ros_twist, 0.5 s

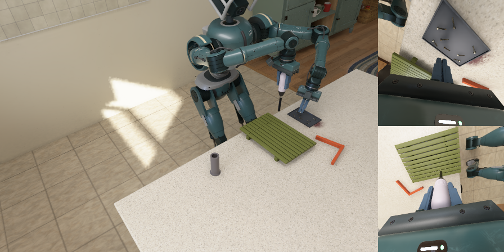R 473 -61 286, 0 -1 -100, -100 0 0, 33. L 483 107 61, 0 -37 -93, 90 40 -15, 2. Base. Camera 1204 -991 1010, -67 38 -64, 56 83 -9

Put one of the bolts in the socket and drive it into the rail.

right_twist: {linear: {x: -0.004, y: 0.071, z: -0.014}, angular: {x: 0.01, y: -0.01, z: 0.00}}
right_gripper: {position: 0.000}
left_twist: {linear: {x: -0.018, y: -0.110, z: 0.029}, angular: {x: -1.18, y: -0.33, z: -0.39}}
left_gripper: {position: 0.000}
cmd_vel: {linear: {x: 0.000, y: 0.000}, angular: {z: 0.000}}
